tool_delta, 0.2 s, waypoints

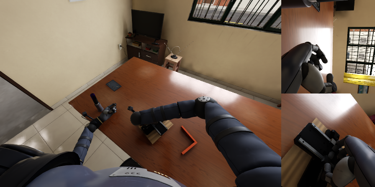R 72 654 270, 10 99 -11, 77 0 64, 3, tips 18 34 106, 18 60 107, 6 45 62, -10 43 56, -22 42 51. L -181 592 376, 87 -43 25, 3 -45 -89, 15, tips 17 -25 106, 17 -68 108, 6 -43 74, -10 -40 66, -21 -39 59. Base. Head 9 50. Camera 697, 0 77 64, 100 0 0

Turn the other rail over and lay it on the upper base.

R500500500500500500497t500511494i502489494m500500500r500500500l500500500 L500500500500500500501t500500500i500501500m500500500r500500500l500500500 B500500500 E500500
